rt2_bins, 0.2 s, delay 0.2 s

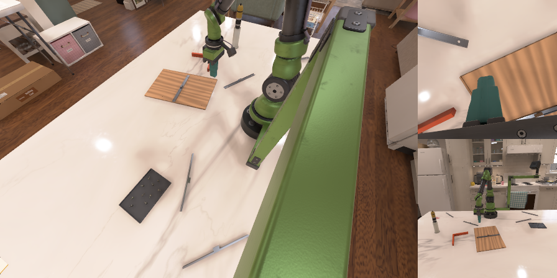R 286 -103 83, -1 -1 -100, 6 100 -1, 0. Camera 12 442 530, 24 -44 -87, -88 -48 0

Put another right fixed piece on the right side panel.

0 117 108 129 131 143 109 146
